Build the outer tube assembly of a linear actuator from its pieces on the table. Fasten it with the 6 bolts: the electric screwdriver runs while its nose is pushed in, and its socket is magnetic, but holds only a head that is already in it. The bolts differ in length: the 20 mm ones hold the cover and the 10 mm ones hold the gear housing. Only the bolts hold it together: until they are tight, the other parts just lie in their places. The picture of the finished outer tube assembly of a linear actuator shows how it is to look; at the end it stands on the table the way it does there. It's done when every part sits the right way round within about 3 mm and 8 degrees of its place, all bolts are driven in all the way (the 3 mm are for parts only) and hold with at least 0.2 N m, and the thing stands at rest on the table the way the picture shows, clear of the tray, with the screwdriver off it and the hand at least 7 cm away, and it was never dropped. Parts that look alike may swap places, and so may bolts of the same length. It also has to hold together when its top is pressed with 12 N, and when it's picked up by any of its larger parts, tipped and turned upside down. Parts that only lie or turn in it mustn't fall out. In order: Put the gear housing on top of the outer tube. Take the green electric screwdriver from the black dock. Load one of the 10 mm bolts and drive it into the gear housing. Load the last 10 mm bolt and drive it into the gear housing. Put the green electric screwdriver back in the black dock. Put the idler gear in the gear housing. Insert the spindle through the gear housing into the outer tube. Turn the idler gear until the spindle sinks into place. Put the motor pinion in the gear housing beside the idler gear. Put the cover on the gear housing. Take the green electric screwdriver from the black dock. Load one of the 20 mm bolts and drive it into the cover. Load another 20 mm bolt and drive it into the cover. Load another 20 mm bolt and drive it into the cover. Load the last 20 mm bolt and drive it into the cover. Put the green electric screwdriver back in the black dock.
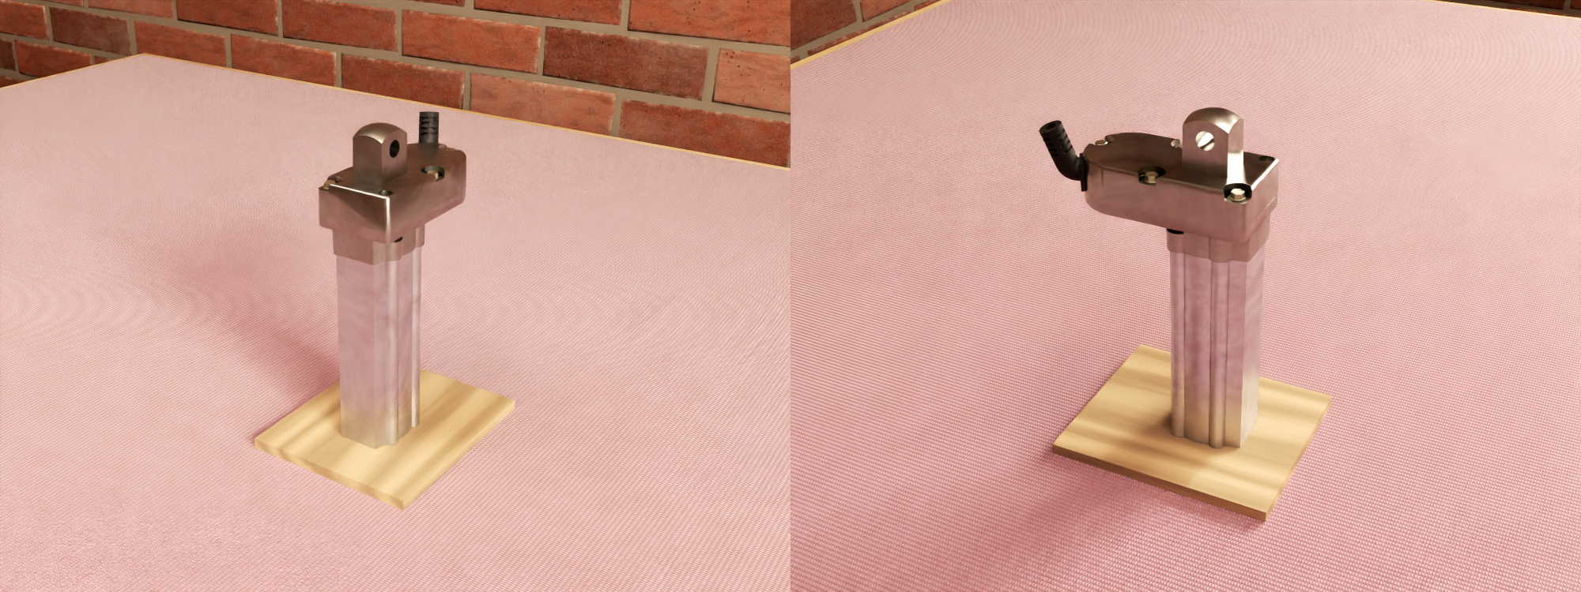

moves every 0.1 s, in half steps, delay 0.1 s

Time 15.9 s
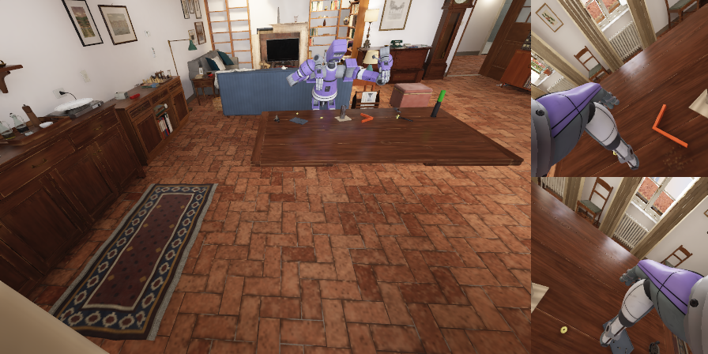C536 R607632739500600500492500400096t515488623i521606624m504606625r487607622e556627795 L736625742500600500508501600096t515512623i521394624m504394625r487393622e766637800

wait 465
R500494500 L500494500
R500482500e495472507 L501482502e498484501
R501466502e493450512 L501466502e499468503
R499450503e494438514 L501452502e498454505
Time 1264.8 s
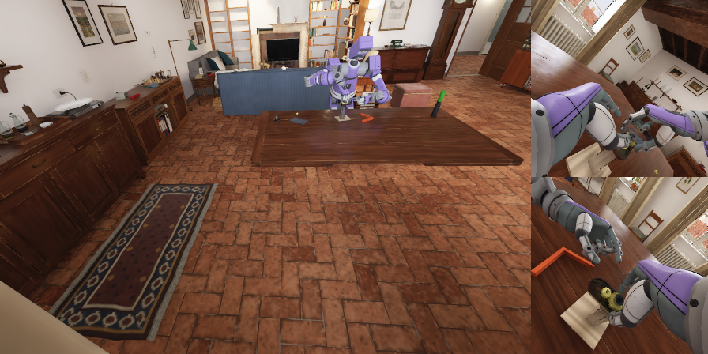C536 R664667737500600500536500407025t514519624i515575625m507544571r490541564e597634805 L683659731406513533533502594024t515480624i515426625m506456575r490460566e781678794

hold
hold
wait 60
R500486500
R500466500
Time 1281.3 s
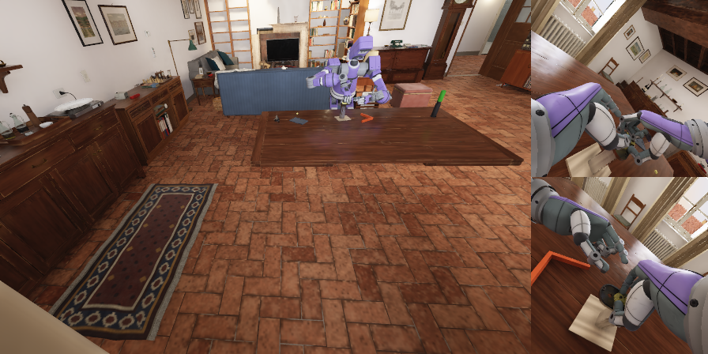C536 R670671738500600499514499401006t519531606i518563608m507543572r490541564e601636800 L683659731406513533533502594024t515480624i515426625m506456575r490460566e781678793

Rt498504499r500500501
Rt497505498i503495498m500500501
Rt496505498i504495498
Rt495506498i504494498
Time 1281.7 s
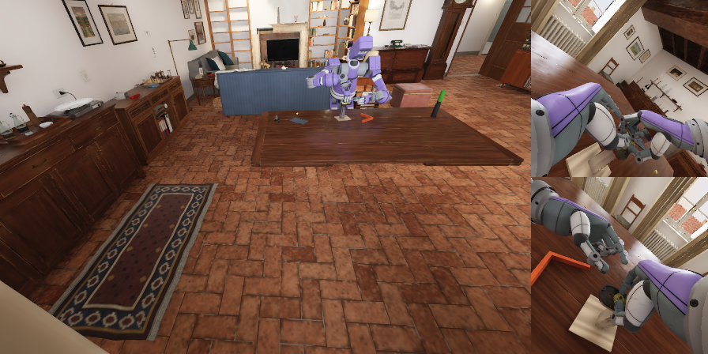C536 R670670738500600498514498401006t517532606i520562608m507543573r490541565e601636800 L683659731406513533533502594024t515480624i515426625m506456575r490460566e781678793

Rt495506499i503493498
Rt496507499i503493498
Rt497507499i502493498
Rt497502500i503498500
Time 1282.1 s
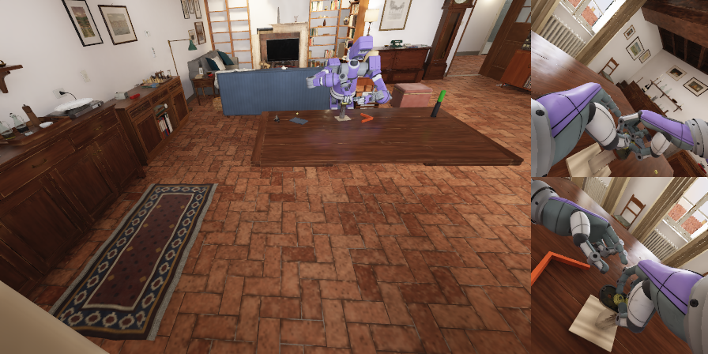C536 R670670738500600498514498401003t510534606i526560608m507543573r490541565e601636800 L683659731406513533533502594024t515480624i515426625m506456575r490460566e781678793

Rt496500499i503500499
Rt495498499i503503499
Rt497498499i501504500
Rt503497499i496505500
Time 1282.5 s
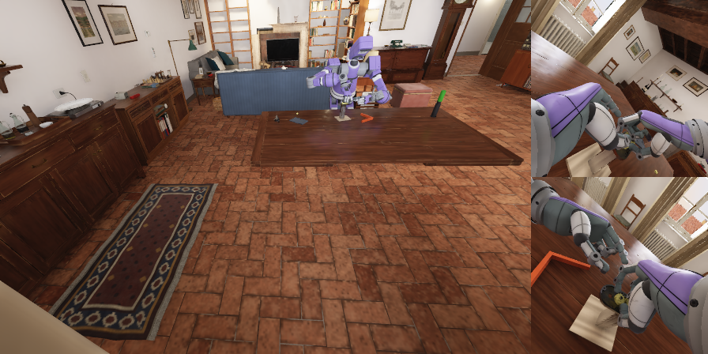C536 R670670738500600499514498401005t507532606i530561607m507543573r490541565e601636800 L683659731406513533533502594024t515480624i515426625m506456575r490460566e781678793

Rt509497499i491505500
Rt512497500i489504500
Rt509499500i492501500
Rt504502500i496497500
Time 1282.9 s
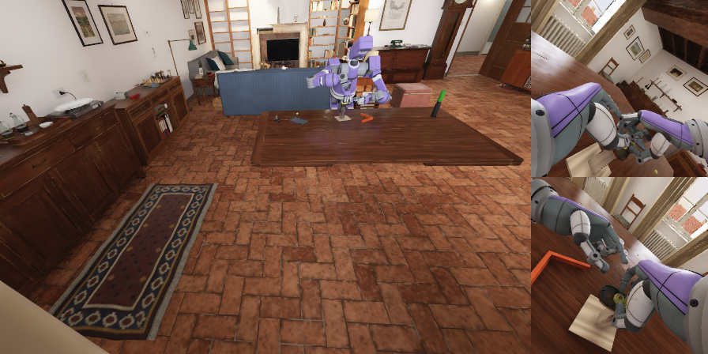C536 R670671738500600499514499401011t517529606i520566608m507543573r490541565e601636800 L683659731406513533533502594024t515480624i515426625m506456575r490460566e781678793

Rt501505499i500493499
Rt500507499i501492499
Rt499505499
Rt498505499
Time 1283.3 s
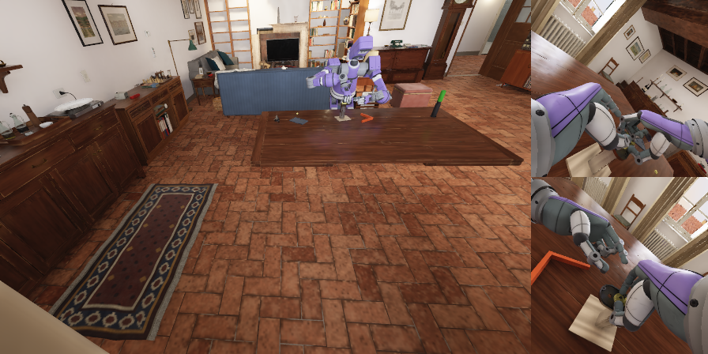C536 R670670738500600498514498401006t519531606i518562608m507543573r490541565e601636800 L683659731406513533533502594024t515480624i515426625m506456575r490460566e781678793

Rt497505498i502495498
Rt496505498i503495498
Rt495505498i504494498
Rt495506498i504494498
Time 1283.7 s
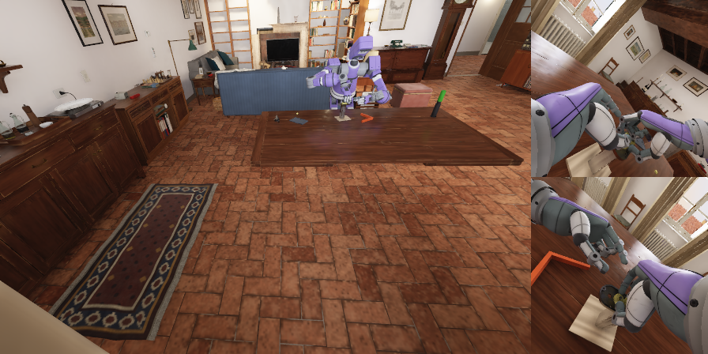C536 R670670738500600498514498401006t515532606i520562608m507543573r490541565e601636800 L683659731406513533533502594024t515480624i515426625m506456575r490460566e781678793

Rt496507499i504493498
hold
Rt499507499i501493498
Rt497501500i503499500
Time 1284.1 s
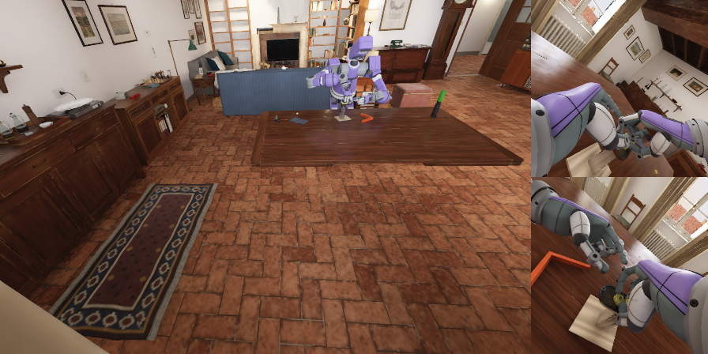C536 R670670738500600498514498401002t510534606i526559608m507543573r490541565e601636800 L683659731406513533533502594024t515480624i515426625m506456575r490460566e781678793

Rt495498500i504502500
Ri503503500
Rt500497499i498505500
Rt507497499i493505500
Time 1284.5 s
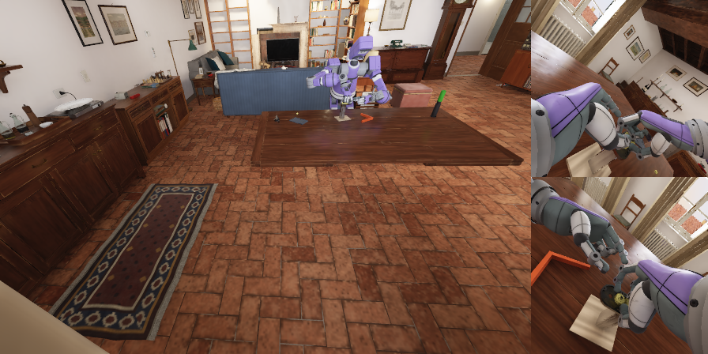C536 R670670738500600499514499401005t506532607i530561608m507543573r490541565e601636800 L683659731406513533533502594024t515480624i515426625m506456575r490460566e781678793

Rt511497499i488505500
Rt511498500i491502500
Rt506501500i494499500
Rt503504500i499495499
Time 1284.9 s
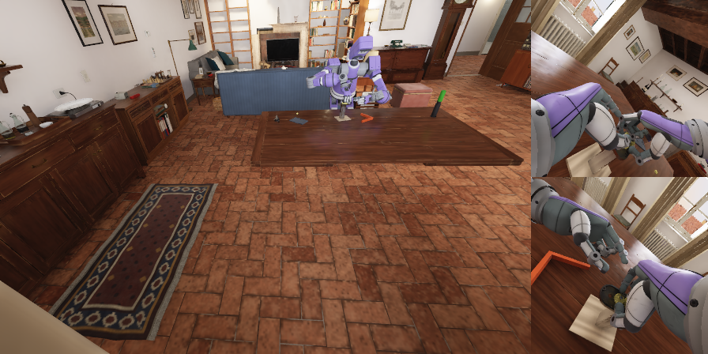C536 R670671738500600499514499401011t516529606i519566608m507543573r490541565e601636800 L683659731406513533533502594024t515480624i515426625m506456575r490460566e781678793

Rt500506499i500493499
Rt499505499i501493499
Ri501495499
hold
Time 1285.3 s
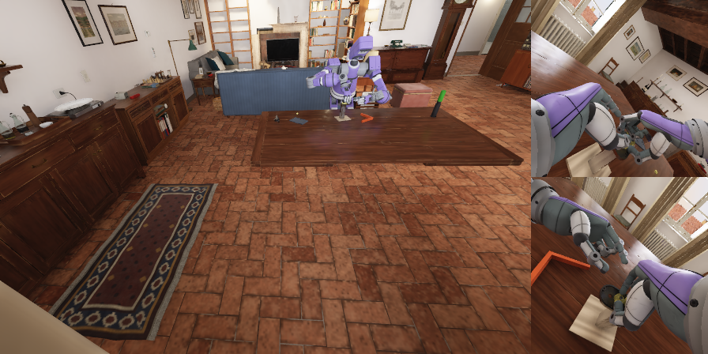C536 R670670738500600498514498401006t519532606i518562608m507543573r490541565e601636800 L683659731406513533533502594024t515480624i515426625m506456575r490460566e781678793

Rt498504498
Ri502495498
Rt497504498
Ri502495498
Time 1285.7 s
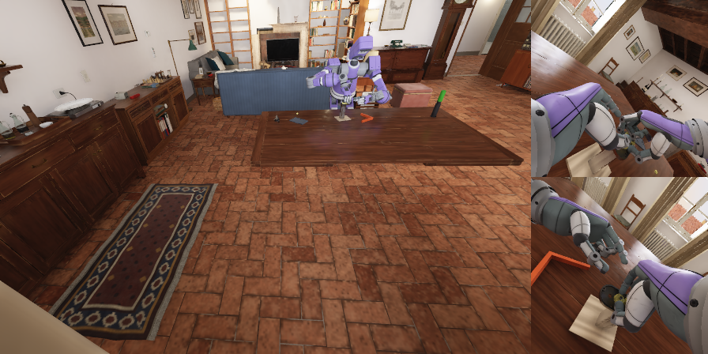C536 R670670738500600498514498401006t517532606i519562608m507543573r490541565e601636800 L683659731406513533533502594024t515480624i515426625m506456575r490460566e781678793

Rt498505499i502495498
Rt498505499
Rt498500500i501499499
Rt499498500i501503500
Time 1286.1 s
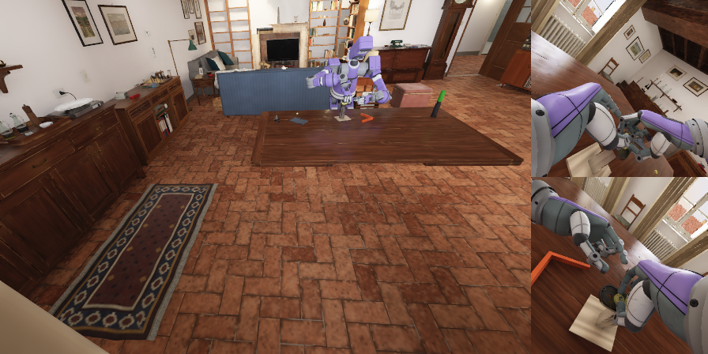C536 R670670738500600498514498401004t514533606i521561608m507543573r490541565e601636800 L683659731406513533533502594024t515480624i515426625m506456575r490460566e781678793

Rt499497500i501505500
Rt500497500i500504500
Rt503498500i498503500
Rt505498500i496501500
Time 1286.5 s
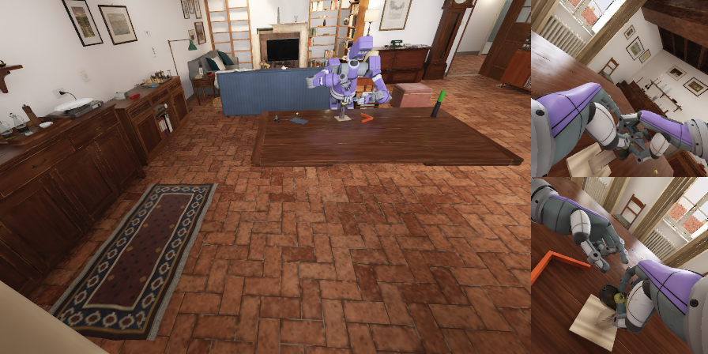C536 R670671738500600499514499401010t513530606i522566608m507543573r490541565e601636800 L683659731406513533533502594024t515480624i515426625m506456575r490460566e781678793

Rt505499500i496501500
Rt503501500i497499500
Rt501503500i499496500
Rt501505499i501493499
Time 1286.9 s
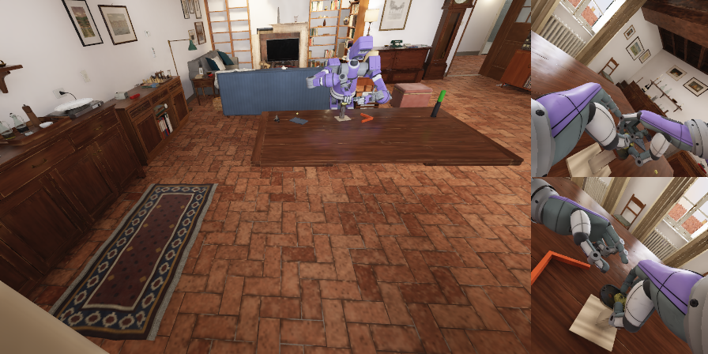C536 R670671738500600499514499401010t519529606i517566608m507543573r490541565e601636800 L683659731406513533533502594024t515480624i515426625m506456575r490460566e781678793

Rt500506499i501492499
Rt499504499
hold
hold
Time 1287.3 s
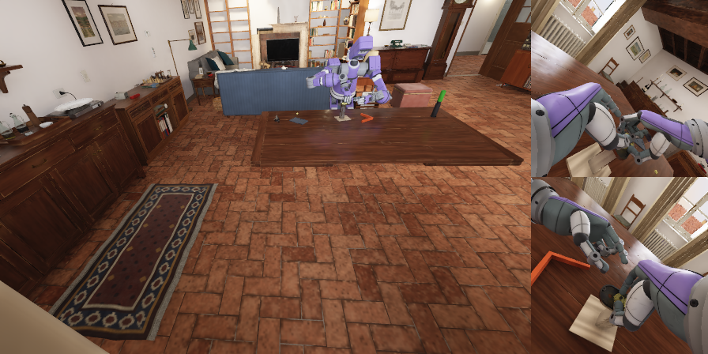C536 R670670738500600498514498401006t519532606i518562608m507543573r490541565e601636800 L683659731406513533533502594024t515480624i515426625m506456575r490460566e781678793

Ri501495498
Rt498504499
hold
hold
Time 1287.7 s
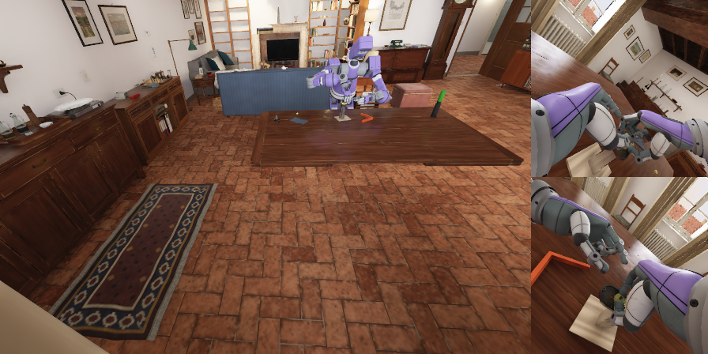C536 R670670738500600499514498401006t518532606i518562608m507543573r490541565e601636800 L683659731406513533533502594024t515480624i515426625m506456575r490460566e781678793

Rt499504498i502495498
hold
Rt500499499i501502499
Rt500497500i500504500
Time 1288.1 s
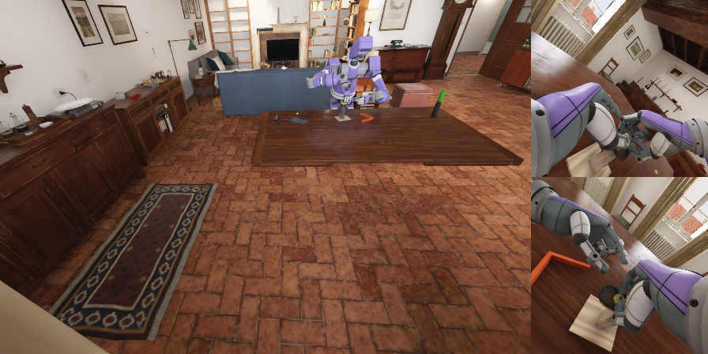C536 R670670738500600499514498401006t516532606i519562608m507543573r490541565e601636800 L683659731406513533533502594024t515480624i515426625m506456575r490460566e781678793

Ri500504500
Rt501498500i499503500
Rt502499500i498501500
Rt503500500
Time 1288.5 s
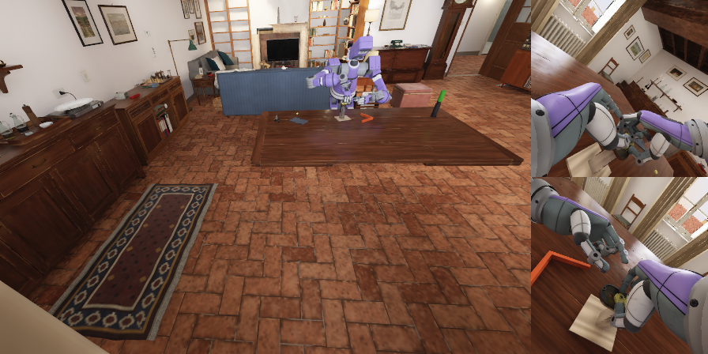C536 R670671738500600499514499401011t517529606i519566608m507543573r490541565e601636800 L683659731406513533533502594024t515480624i515426625m506456575r490460566e781678793

hold
Rt501502500i500497500
Rt500504499i501494499
Rt500506499i501492499
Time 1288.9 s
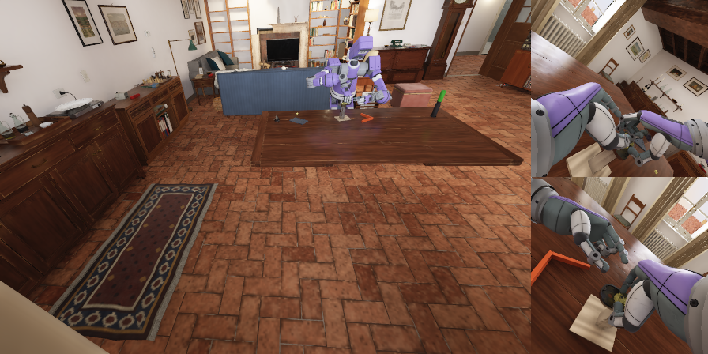C536 R670671738500600499514499401009t519530606i517565608m507543573r490541565e601636800 L683659731406513533533502594024t515480624i515426625m506456575r490460566e781678793

Rt499505499i501494498
hold
hold
hold
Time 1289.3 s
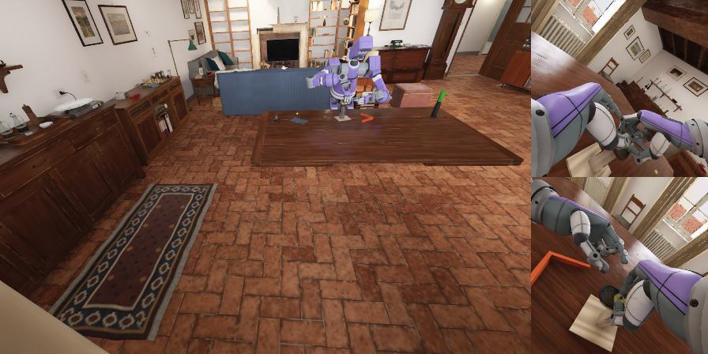C536 R670671738500600499514499401006t519532606i518562608m507543573r490541565e601636800 L683659731406513533533502594024t515480624i515426625m506456575r490460566e781678793

hold
Rt499504498
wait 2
Rt499504499
Rt500503499i501496499
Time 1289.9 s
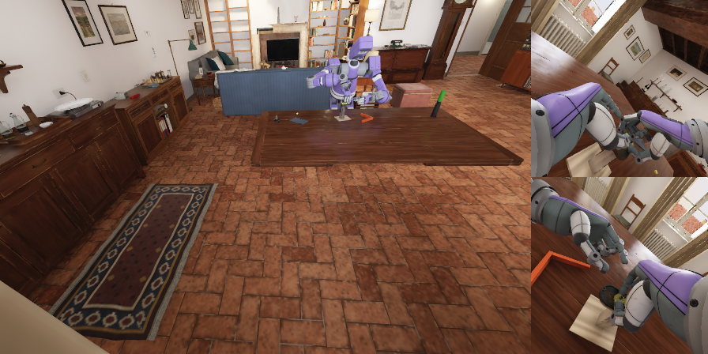C536 R670671738500600499514499401006t518532606i518562608m507543573r490541565e601636800 L683659731406513533533502594024t515480624i515426625m506456575r490460566e781678793

Rt500501499i500500499
Rt500498500i500504500
Rt500497500
hold
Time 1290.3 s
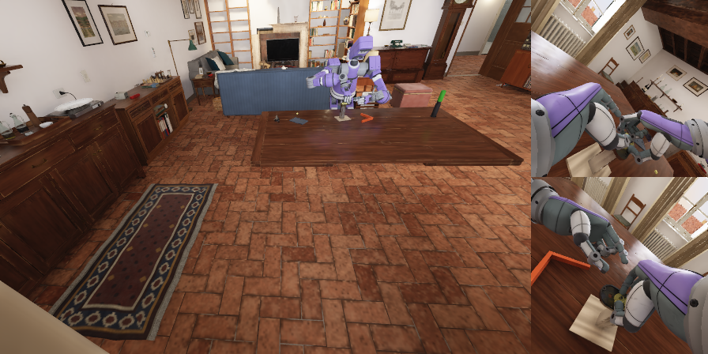C536 R670671738500600499514499401007t518532605i518563608m507543573r490541565e601636800 L683659731406513533533502594024t515480624i515426625m506456575r490460566e781678793

hold
hold
hold
Rt500499500
Rt499498501i499501500m500500501r500499501
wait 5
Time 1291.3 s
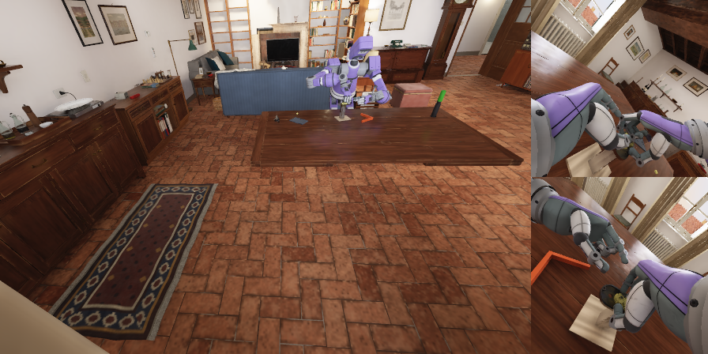C536 R670671738500600499514499401013t517527607i517567608m507543574r490540566e601636800 L683659731406513533533502594024t515480624i515426625m506456575r490460566e781678793

hold
Rt500498500i500501500
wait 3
R500492500
R500478500
R500458500
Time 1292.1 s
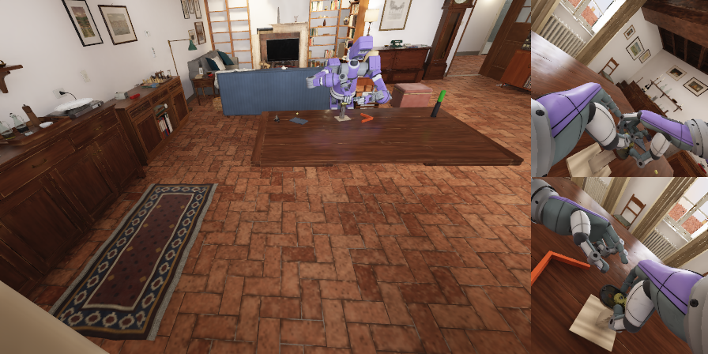C536 R670670738500600499514499401016t517525607i517568608m507543574r490540566e601636800 L683659731406513533533502594024t515480624i515426625m506456575r490460566e781678793

R500442500
R500434500
R502432499
R502442499e506466490
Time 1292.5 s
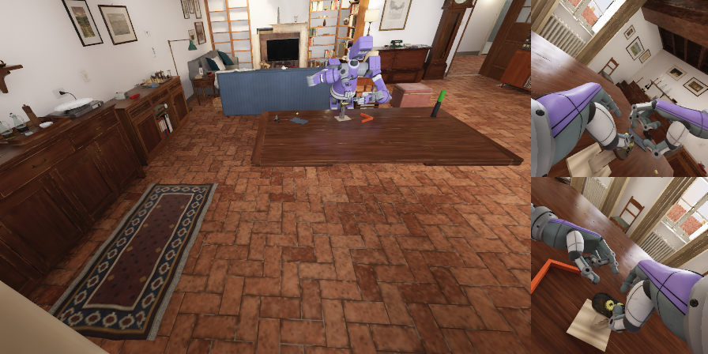C536 R670659738500600498514498401016t517525607i517568608m507543574r490540566e602631798 L683659731406513533533502594024t515480624i515426625m506456575r490460566e781678793

R500454500
R500472500
hold
hold
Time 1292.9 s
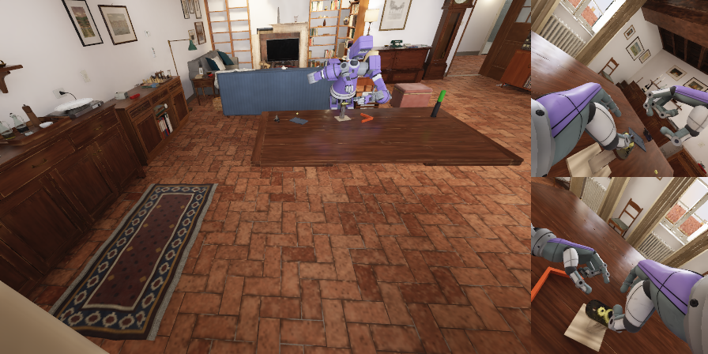C536 R670649738500600499513499401016t517525607i517568608m507543574r490540566e603626797 L683659731406513533533502594024t515480624i515426625m506456575r490460566e781678794

hold
R500500500
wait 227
R497500499
R496502497502498499500
R493504495503496496500e499518503
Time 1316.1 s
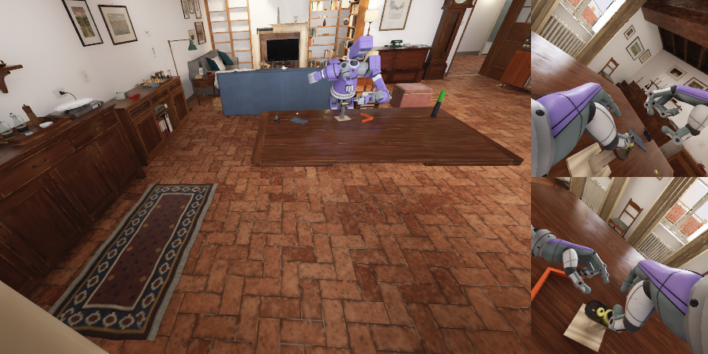C536 R670649738500600499514499401016t517525607i517568608m507543574r490540566e603626797 L683659731406513533533502594024t515480624i515426625m506456575r490460566e781677794

R488504493503496496500e498528505
R480506492502494495500e497534508
R475510490504492494500e495538512
R466514490505492491500e495544516
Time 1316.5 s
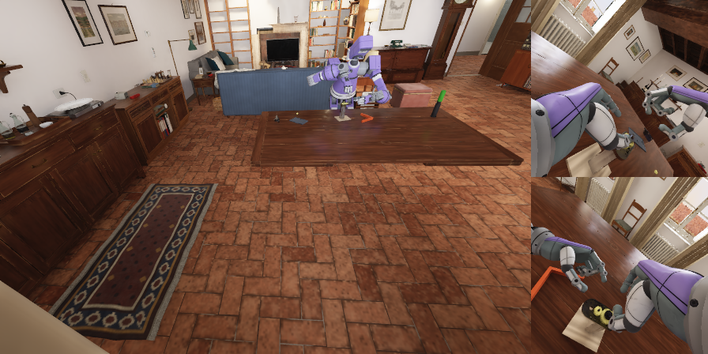C536 R667650736504600501518500402016t517525607i517568608m507543574r490540566e602630798 L683660731406513533533502594024t515480624i515426625m506456575r490460566e781677794

R456514488505494491500e493546521
R445522489504494489500e491552527
R436528492502494490500e492554533
R423534493502494490500e491556540
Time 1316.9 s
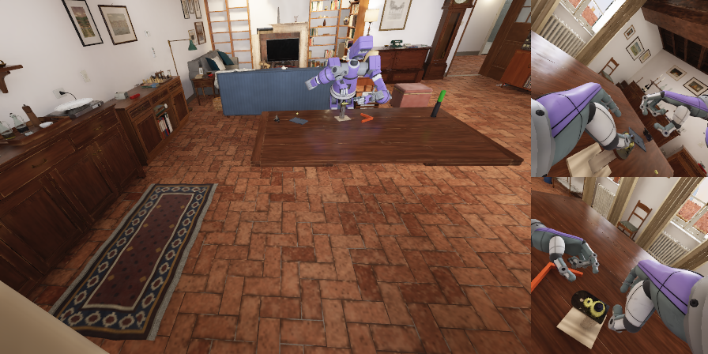C536 R657654734511599505523502403016t517525607i517568608m507543574r490540566e601640802 L683659731406513533533502594024t515480624i515426625m506456575r490460566e781678794

R412538499503494492500e491554545
R401546507501496493500e492554551
R391550514499498494500e491550558
R383554524498500496500e491546563
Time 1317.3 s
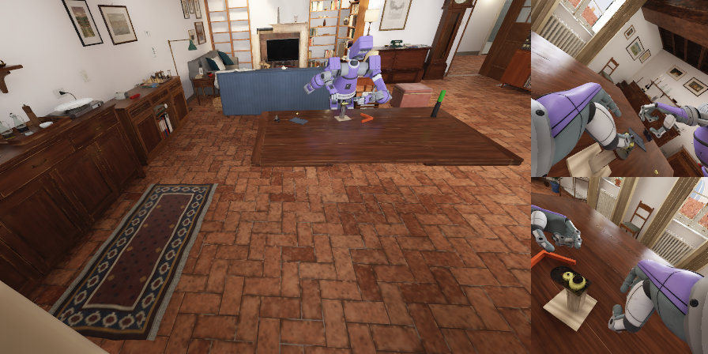C536 R638662734517598506527501404016t517525607i517568608m507543574r490540566e599652812 L683659731406513533533502594024t515480624i515426625m506456575r490460566e781678794

R376558534499502498500e490540565
R373558545498502501500e492534569
R371554555497504504500e492526569
R374550562498504505500e492518569
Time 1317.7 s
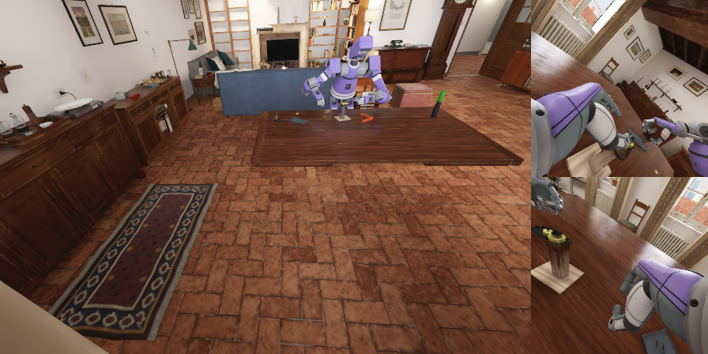C536 R611675742519598504526499403016t517525607i517568608m507543574r490540566e597661826 L683659731406513533533502594024t515480624i515426625m506456575r490460566e781678794

R374548571497504508500
R387538574498504510500e493506563
R391532578499504512500
R402524577499502512500
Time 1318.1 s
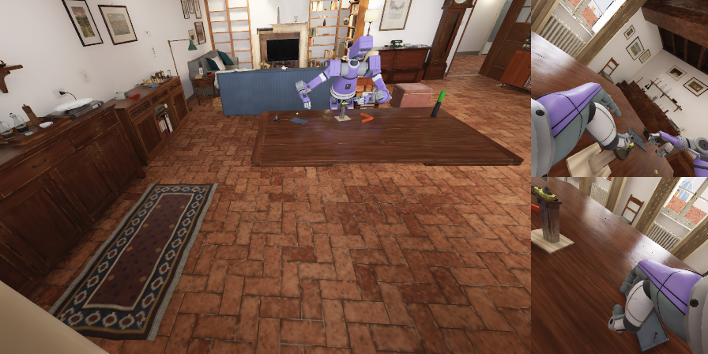C536 R585684757514599501523498403016t517525607i517568608m507543574r490540566e595664841 L683659731406513533533502594024t515480624i515426625m506456575r490460566e781678794

R412518575500502513500
R425512568500502513500e494490546
R437508558499502512500
R448504548500500509500
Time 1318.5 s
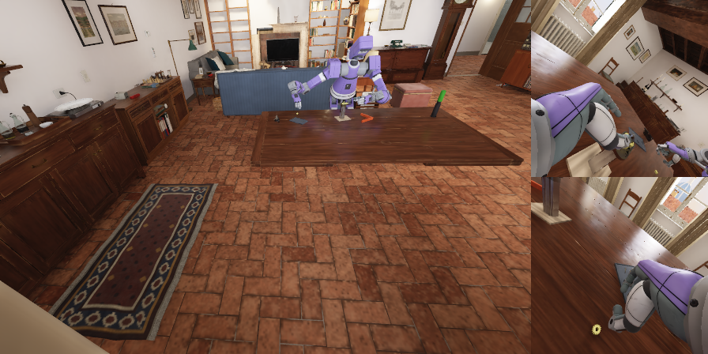C536 R567687772505600500522498402016t517525607i517568608m507543574r490540566e594664852 L683659731406513533533502594024t515480624i515426625m506456575r490460566e781678794

R461502539502500508500e496490524
R474500528501500506500
R486500516
hold
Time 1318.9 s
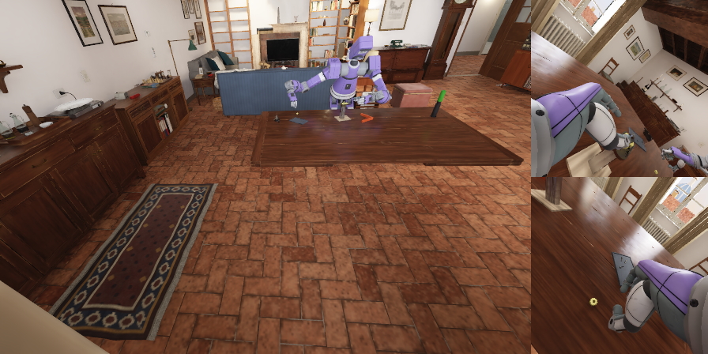C536 R559688779501600499522499402016t517525607i517568608m507543574r490540566e593662857 L683659731406513533533502594024t515480624i515426625m506456575r490460566e781678794

hold
R502500499501500502500
hold
R500500500
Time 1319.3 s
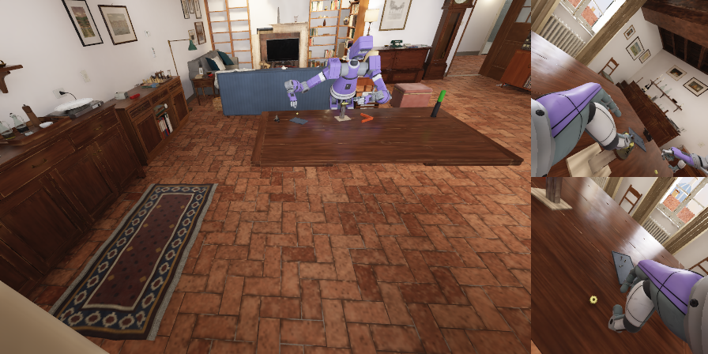C536 R559688780500600499522499402016t517525607i517568608m507543574r490540566e593662857 L683659731406513533533502594024t515480624i515426625m506456575r490460566e781678794

hold
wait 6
R503510501t500501500
R507526501
R512540501
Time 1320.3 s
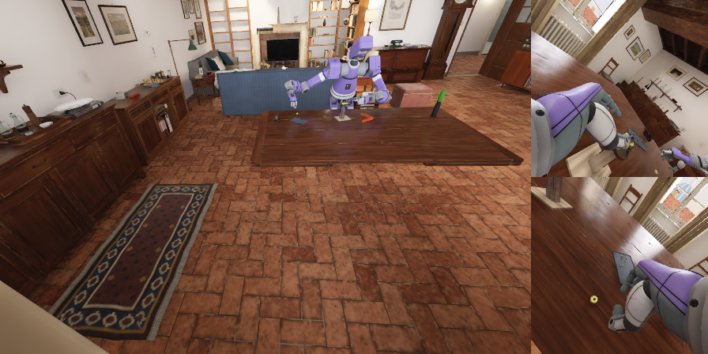C536 R559689780500600499522500402015t517525607i517568608m507543574r490540566e593662857 L683659731406513533533502594024t515480624i515426625m506456575r490460566e781678794

R512544501
R510536502
hold
hold
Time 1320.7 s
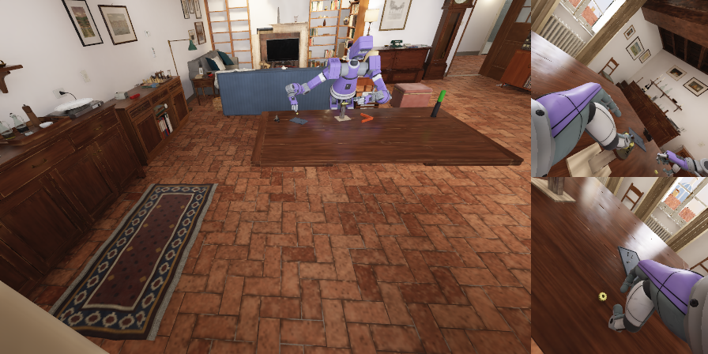C536 R561697780500600499522500402015t517526607i517568608m507543574r490540566e596666859 L683659731406513533533502594024t515480624i515426625m506456575r490460566e781678794

R500500500
hold
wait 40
R510508502
R520516504
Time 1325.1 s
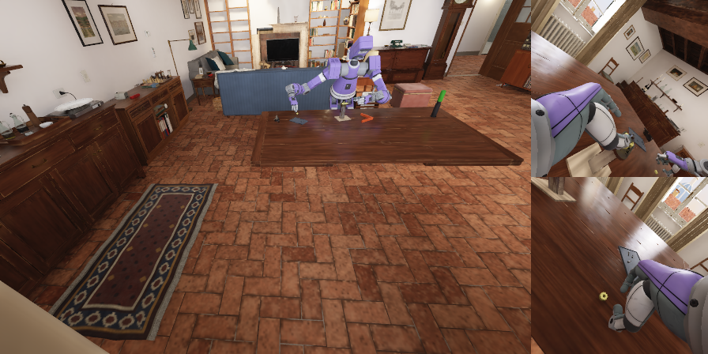C536 R561697780500600499522499402015t517526607i517568608m507543574r490540566e596667859 L683659731406513533533502594024t515480624i515426625m506456575r490460566e781678794

R525524505
R527528505
R517528503
R507522501499500498500
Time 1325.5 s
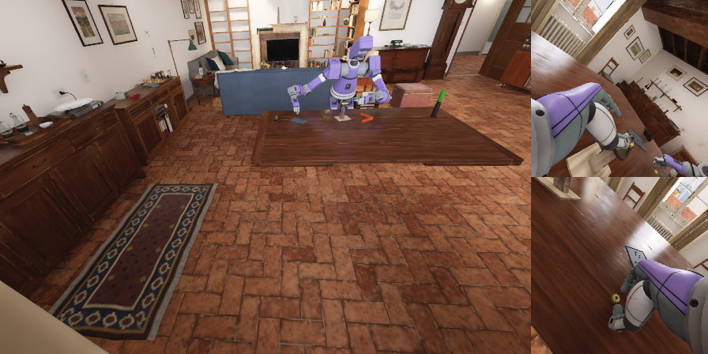C536 R566703781500600499522500402015t517526607i517568608m507543574r490540566e599670862 L683659731406513533533502594024t515480624i515426625m506456575r490460566e781678794

hold
R499502498
R499500498
hold
hold
